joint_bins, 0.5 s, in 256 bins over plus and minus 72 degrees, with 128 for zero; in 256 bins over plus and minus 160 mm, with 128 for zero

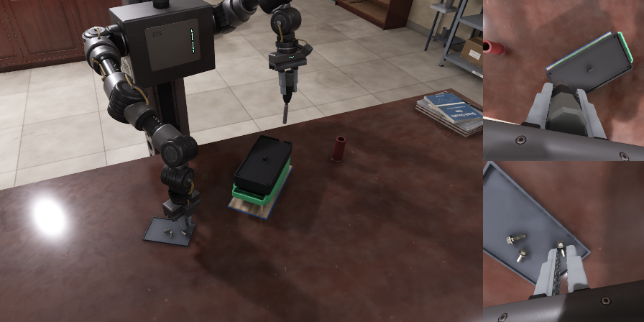R joints 86 9 -117 35 -70 20 106, 679 -252 22, 1 1 -100, -25 97 0, 10. L joints 128 19 -115 84 -73 25 -33, 617 181 351, 23 -4 -97, -13 -99 0, 29. Torso joints 683. Base. Camera 1420 -508 922, -65 41 -64, 54 84 0

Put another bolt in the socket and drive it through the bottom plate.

127 127 127 126 129 129 127 24 128 128 128 128 128 128 128 0 128 128 128 128
